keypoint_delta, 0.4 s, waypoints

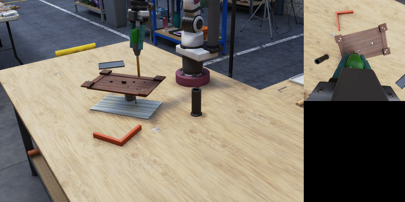R -85 390 1271, -14 98 -14, -73 -1 68, 37. Camera 667, -3 45 89, 100 6 0

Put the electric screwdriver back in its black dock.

R617506436521498511516500465
